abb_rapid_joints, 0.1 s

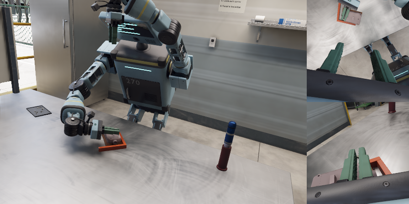R joints 94 7 -75 42 -33 84 -102, 530 57 70, -50 86 -13, 86 50 0, 6. L joints 164 -3 -90 48 126 -116 -171, 478 -10 492, 0 0 -100, -76 -66 0, 53. Torso joints 353. Base. Camera 1410 498 603, -90 -28 -35, -33 94 10
T_ROB_R: MoveAbsJ [93.6,7.4,-75.0,42.5,-33.2,84.1,-101.8], vmax, fine, tool0;
T_ROB_R: g_MoveTo 6.0;
T_ROB_L: MoveAbsJ [163.9,-2.6,-90.1,47.5,125.5,-115.6,-170.5], vmax, fine, tool0;
T_ROB_L: g_MoveTo 52.7;
Set_torso [353.4];
Set_base [0.0,0.0,0.0];

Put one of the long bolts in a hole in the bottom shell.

T_ROB_R: MoveAbsJ [93.5,7.2,-75.0,42.1,-33.2,84.3,-101.9], vmax, fine, tool0;
T_ROB_R: g_MoveTo 0.0;
Set_base [0.0,0.2,0.0];
